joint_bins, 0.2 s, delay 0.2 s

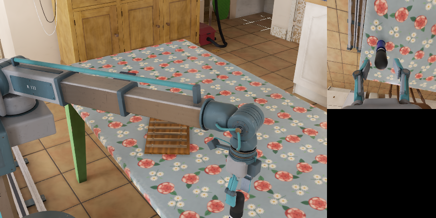R joints 64 96 226 226 0 -96 9, 441 -816 202, 0 0 -100, 96 29 0, 60. Torso joints 605. Base. Camera -124 -1386 914, 44 75 -50, 86 -52 -2

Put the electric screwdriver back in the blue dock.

128 131 129 129 128 125 128 159 128 128 128 128
